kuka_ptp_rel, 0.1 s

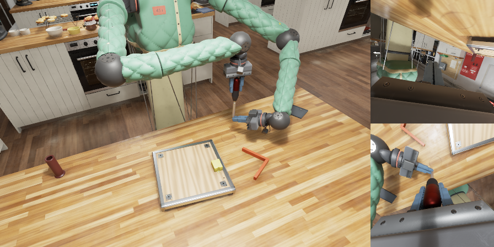R joints 76 16 -88 107 -104 92 -77, 629 147 279, 0 0 -100, -22 -98 0, 32. L joints 55 42 -85 82 140 -90 67, 637 155 109, -74 -63 -26, 65 -76 0, 2. Torso joints 821. Base. Camera 1390 -357 821, -74 24 -63, 36 93 -7

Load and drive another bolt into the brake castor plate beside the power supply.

R: PTP_REL {A1 0.30, A2 0.13, A3 -0.28, A4 0.20, A5 -0.06, A6 -0.50, A7 -4.03}
R: GRIP(0.3)
L: GRIP(0.0)
